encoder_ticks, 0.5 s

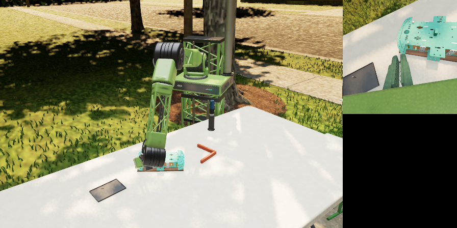R joints -11 70 77 -30 79 -20, 873 39 841, -50 -60 -62, -77 64 0, 6. Torso joints 786. Base. Camera 1864 714 1641, -81 -41 -41, -44 90 -2
1922,2850,2923,1710,2948,1818,6,786,0,0,2048

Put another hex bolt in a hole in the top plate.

1859,2901,2953,1677,3141,1879,0,786,0,0,2048
